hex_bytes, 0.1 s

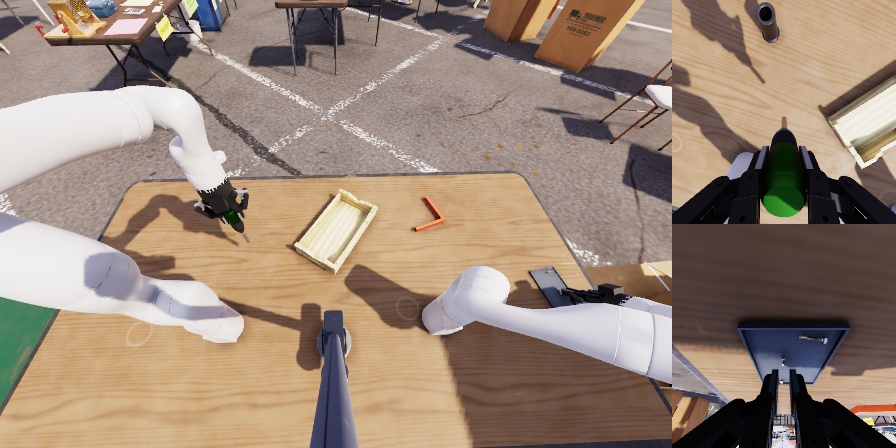R 761 767 231, -11 82 56, -98 0 -19, 12. L -289 546 382, 0 100 0, 93 0 37, 32. Camera 1573, 0 84 54, 100 0 0

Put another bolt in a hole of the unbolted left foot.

8038017F881977C811DB4800800800800800800FFF
